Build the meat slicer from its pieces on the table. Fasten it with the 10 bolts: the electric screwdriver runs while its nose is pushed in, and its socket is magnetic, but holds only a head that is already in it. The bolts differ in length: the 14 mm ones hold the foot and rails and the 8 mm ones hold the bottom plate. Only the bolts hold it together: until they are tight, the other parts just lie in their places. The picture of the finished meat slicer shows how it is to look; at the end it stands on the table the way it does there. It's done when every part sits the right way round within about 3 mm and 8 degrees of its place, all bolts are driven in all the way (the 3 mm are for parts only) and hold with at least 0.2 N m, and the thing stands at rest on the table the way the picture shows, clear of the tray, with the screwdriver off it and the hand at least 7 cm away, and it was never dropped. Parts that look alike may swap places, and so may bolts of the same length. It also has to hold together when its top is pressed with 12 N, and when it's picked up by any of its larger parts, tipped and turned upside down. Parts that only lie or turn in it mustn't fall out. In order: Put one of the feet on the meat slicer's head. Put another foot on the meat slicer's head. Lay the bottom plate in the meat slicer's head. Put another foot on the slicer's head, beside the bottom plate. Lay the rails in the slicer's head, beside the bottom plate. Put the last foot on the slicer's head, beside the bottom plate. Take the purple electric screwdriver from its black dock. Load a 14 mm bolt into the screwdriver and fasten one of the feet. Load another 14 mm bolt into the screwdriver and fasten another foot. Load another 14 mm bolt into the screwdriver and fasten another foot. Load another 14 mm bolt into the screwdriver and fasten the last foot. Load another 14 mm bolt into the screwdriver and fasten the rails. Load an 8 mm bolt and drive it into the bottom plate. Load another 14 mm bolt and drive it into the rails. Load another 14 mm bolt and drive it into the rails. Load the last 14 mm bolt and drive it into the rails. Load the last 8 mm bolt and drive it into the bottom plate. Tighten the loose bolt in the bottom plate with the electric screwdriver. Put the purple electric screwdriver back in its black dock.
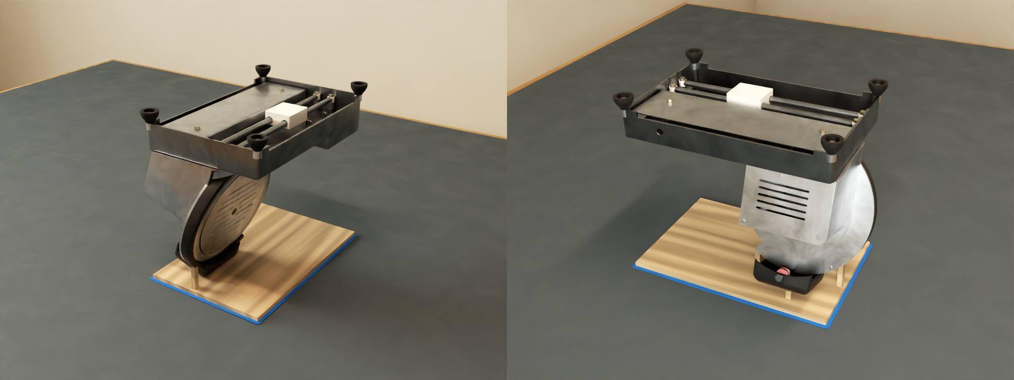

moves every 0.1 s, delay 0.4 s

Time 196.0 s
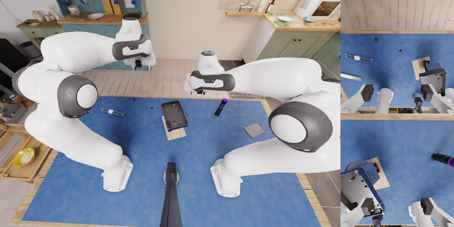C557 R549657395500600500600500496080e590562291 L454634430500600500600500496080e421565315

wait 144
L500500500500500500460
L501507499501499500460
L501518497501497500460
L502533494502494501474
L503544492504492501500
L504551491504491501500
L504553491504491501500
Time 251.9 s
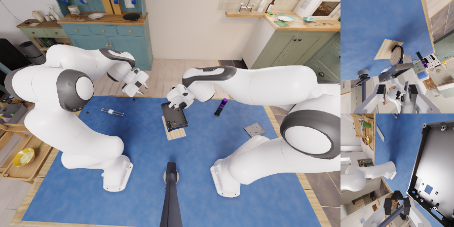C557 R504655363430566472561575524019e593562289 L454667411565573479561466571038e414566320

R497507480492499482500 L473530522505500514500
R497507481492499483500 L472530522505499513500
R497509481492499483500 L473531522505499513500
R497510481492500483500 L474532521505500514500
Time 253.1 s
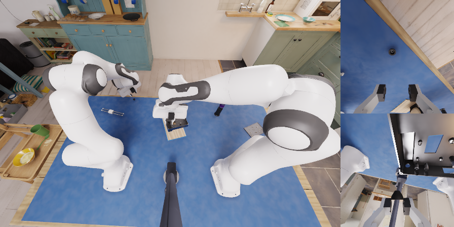C557 R500666340491583446598516508019e581564296 L420705438514599495573493568038e411583347

hold
R500502500 L501502500
hold
hold
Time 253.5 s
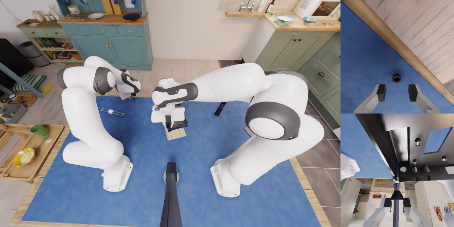C557 R500672338505579439600500507019e574567303 L415719442501600499574500568038e414591355

Re504500505 Le515501500
hold
R500500501500500500500
L498500500
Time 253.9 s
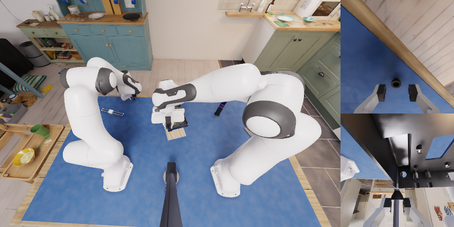C557 R500674338505579439600500507019e573567304 L415721442500600500574500568038e414592356

R500500500
hold
hold
hold
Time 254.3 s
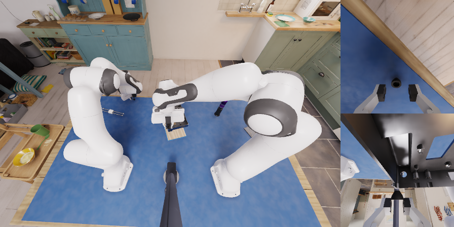C557 R500674338505579439600500507019e574567305 L415721442500600500574500568038e418592356

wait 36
L500500499500500500494
R500502500 L502500496
R500503499 L503502494
R500503499 L503506496
R500502500 L501509498
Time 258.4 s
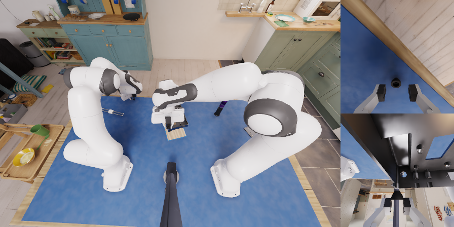C557 R500674338505579439600500507019e574567305 L415721442500600500574500568038e418592356

L501509500
L500506500
L500504500
L499502500500500500484
